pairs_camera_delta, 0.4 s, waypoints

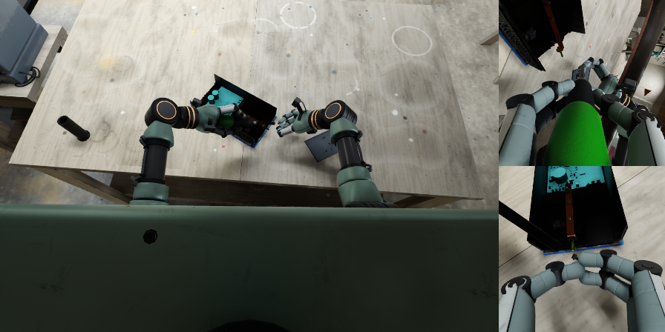R 109 -145 854, -60 -4 80, 59 -70 41, 0, tips 0 -5 128, 12 4 129, -12 4 130. L -32 -138 744, 79 -6 61, 46 -60 -65, 20, tips 0 19 145, 12 -16 146, -12 -19 146. Base. Camera 830, 0 -36 -93

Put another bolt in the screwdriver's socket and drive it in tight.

R: position x=-11 y=+1 z=-10 rotation rx=-0.1 ry=-0.6 rz=-0.3 thumb thumb_x=+0 thumb_y=+1 thumb_z=-1 index index_x=+0 index_y=-1 index_z=+0 middle middle_x=+0 middle_y=-1 middle_z=+0 | L: position x=-1 y=+0 z=-1 rotation rx=-1.1 ry=+0.1 rz=-1.1 grip=-15 thumb thumb_x=+0 thumb_y=-30 thumb_z=-15 index index_x=+0 index_y=+25 index_z=-12 middle middle_x=+0 middle_y=+27 middle_z=-12 | base forward=+0 left=+0 turn_left=+0.0
